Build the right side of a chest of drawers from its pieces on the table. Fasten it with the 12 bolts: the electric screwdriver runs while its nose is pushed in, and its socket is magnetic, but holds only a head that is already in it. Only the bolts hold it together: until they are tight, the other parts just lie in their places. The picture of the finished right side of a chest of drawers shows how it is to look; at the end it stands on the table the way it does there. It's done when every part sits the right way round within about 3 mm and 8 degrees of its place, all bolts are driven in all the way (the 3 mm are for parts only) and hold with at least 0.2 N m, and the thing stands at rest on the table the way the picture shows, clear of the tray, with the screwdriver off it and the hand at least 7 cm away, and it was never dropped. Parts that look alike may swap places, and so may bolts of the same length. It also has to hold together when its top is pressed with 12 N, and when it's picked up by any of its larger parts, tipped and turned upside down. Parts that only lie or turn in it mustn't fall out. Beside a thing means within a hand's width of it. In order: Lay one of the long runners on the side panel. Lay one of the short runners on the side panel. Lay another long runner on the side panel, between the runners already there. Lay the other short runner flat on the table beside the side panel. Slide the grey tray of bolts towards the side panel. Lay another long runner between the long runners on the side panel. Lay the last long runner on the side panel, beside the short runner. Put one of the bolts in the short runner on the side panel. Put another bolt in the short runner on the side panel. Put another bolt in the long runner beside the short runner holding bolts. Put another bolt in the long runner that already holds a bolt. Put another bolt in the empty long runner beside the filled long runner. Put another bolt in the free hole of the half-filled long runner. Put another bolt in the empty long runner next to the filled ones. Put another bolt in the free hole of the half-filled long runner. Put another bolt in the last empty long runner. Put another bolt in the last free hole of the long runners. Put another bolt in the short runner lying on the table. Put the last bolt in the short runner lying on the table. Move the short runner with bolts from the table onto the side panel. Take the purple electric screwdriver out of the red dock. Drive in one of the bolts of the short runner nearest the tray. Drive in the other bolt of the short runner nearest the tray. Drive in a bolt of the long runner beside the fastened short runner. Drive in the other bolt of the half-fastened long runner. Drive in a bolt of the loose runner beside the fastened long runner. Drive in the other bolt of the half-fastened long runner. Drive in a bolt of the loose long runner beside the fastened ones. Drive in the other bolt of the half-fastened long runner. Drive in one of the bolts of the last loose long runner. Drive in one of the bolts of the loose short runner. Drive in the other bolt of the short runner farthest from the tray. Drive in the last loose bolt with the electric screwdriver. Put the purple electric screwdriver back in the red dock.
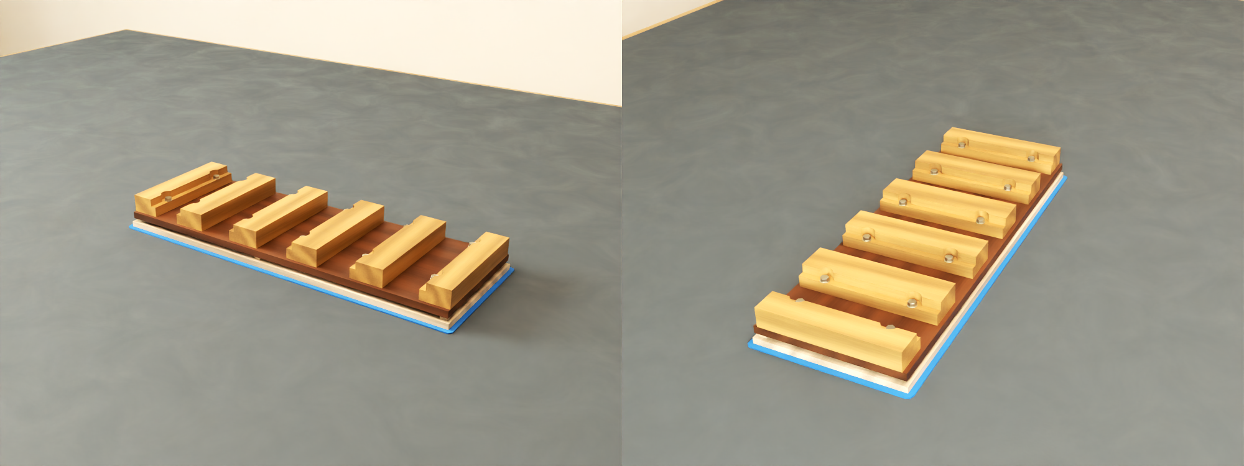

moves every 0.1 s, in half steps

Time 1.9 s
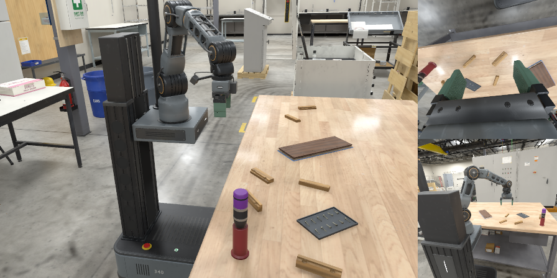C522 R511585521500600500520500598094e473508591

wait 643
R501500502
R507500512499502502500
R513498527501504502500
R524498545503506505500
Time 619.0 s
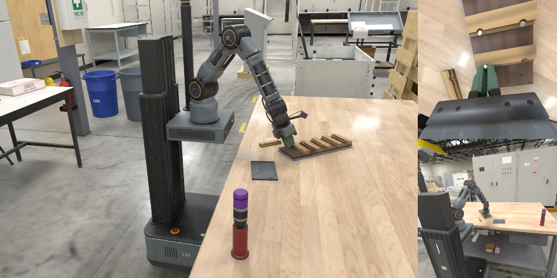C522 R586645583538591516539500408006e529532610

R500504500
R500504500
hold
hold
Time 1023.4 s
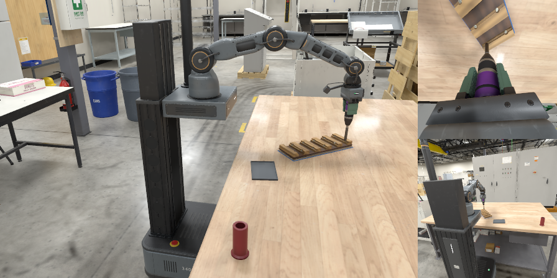C522 R650612591506600501498499600036e569534605

R500506500
hold
R502508501
hold
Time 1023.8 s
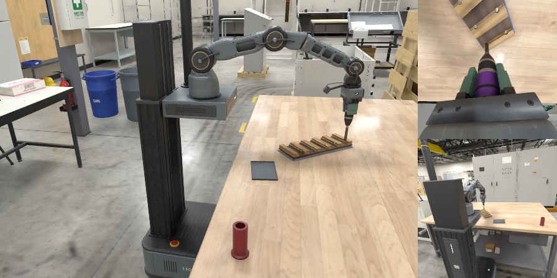C522 R650613591505600501498500600036e569535605

R500508500
R501508498
hold
R502508501
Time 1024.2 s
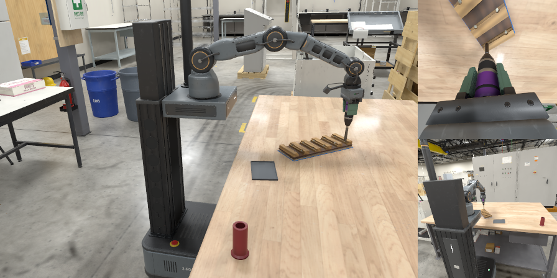C522 R650613591505600501498499600036e569535605

R502508501
hold
hold
R500508500
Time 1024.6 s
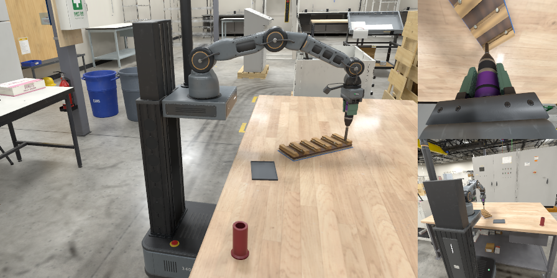C522 R650613591505600501498499600036e569535605

R500510500
hold
hold
hold
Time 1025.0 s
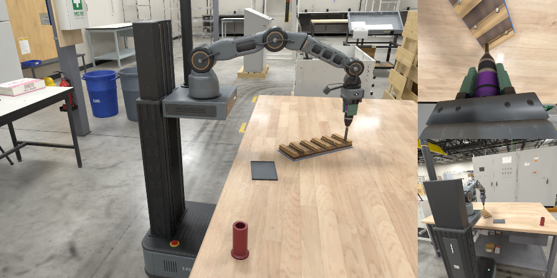C522 R650613591506600501498499600036e569535605

hold
hold
R502508499
hold
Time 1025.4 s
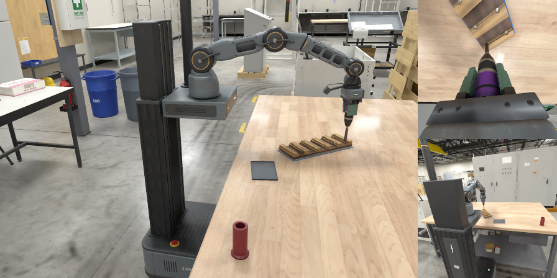C522 R650613591505600501498499600036e569535605

R502510501
hold
hold
hold
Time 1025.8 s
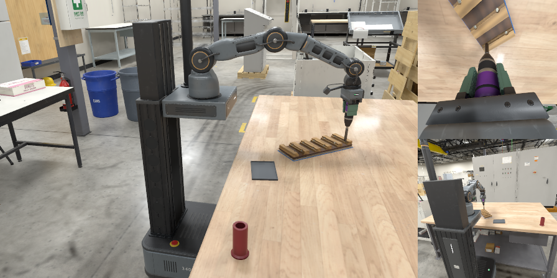C522 R650614591505600501498500600036e569536605

hold
hold
R501510498
hold
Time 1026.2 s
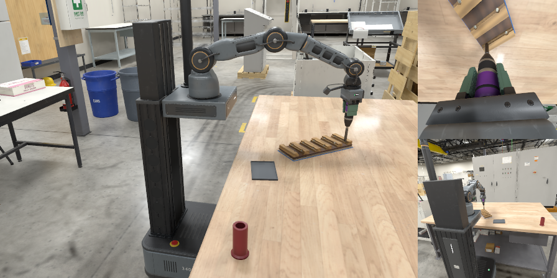C522 R650614591505600501498499600036e569536605

hold
R502508501
hold
hold
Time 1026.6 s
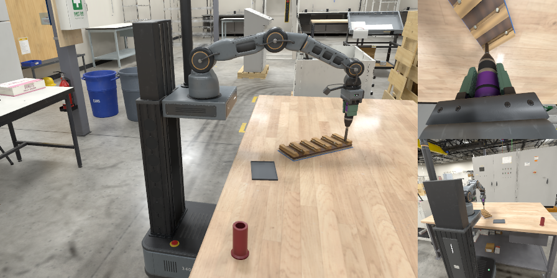C522 R650614591505600501498499600036e569536605

hold
hold
R502510501
hold
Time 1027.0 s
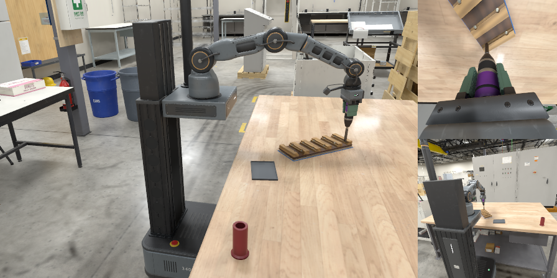C522 R650614591505600501498499600036e569536605

hold
hold
hold
hold
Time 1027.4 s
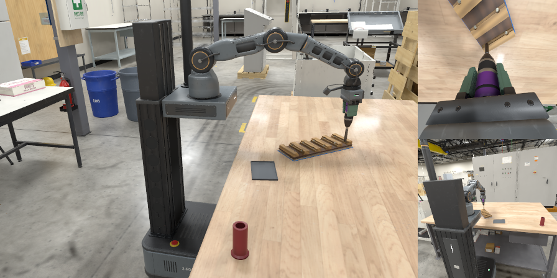C522 R650614591505600501498500600036e569536605

hold
R501510498
hold
hold
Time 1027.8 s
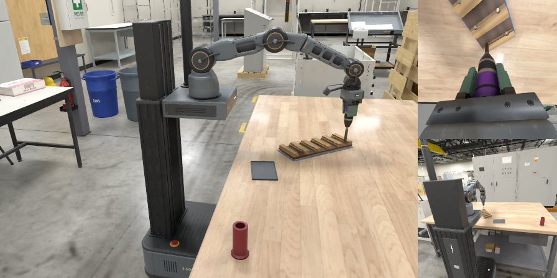C522 R650614591506600501496499600036e569536605

hold
hold
R502508501
hold
hold
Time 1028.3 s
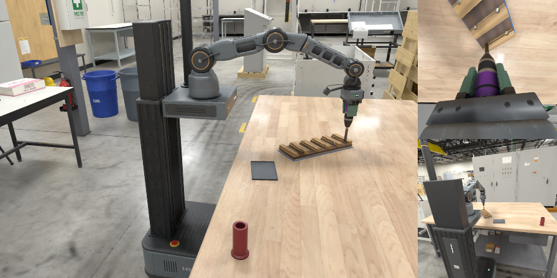C522 R650614591505600501498499600036e569536605

hold
hold
hold
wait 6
R502502499
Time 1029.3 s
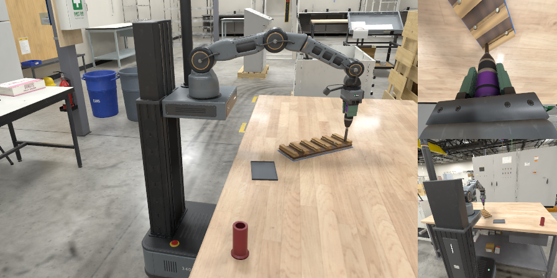C522 R650614591505600501498499600036e569536605

R503482497
R505464497
R503462497
R498470499
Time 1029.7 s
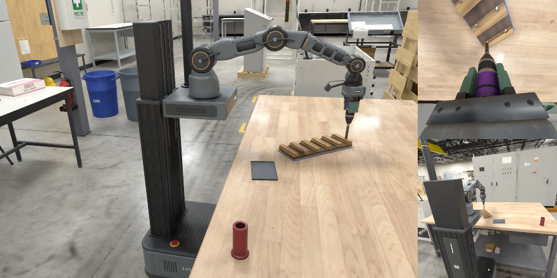C522 R651609590506600501498499600036e569534605

R490488499
R482496497
R469498493
R457500491
